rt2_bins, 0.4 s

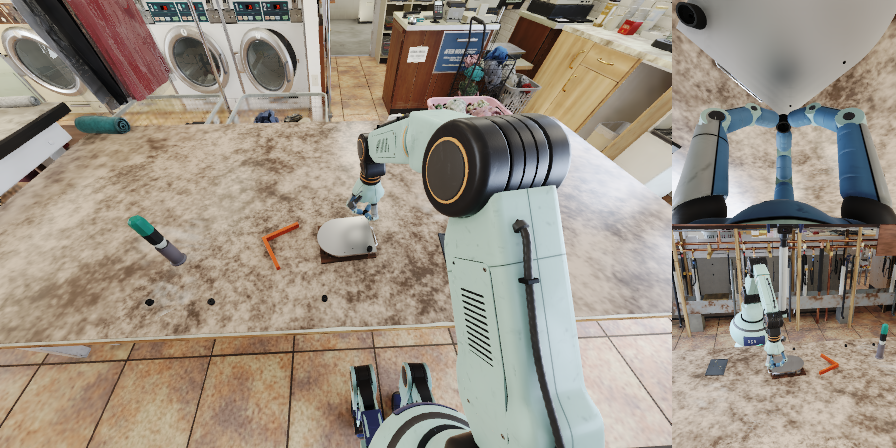R 548 88 67, -1 0 -100, 93 36 -1, 13, tips 0 -15 132, 13 6 133, -12 7 132. Base. Camera 57 207 639, 62 -3 -79, -4 -100 0

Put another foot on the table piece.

0 130 133 129 129 128 131 255 128 128 128 128 128 128 128 128 128 128 128 128
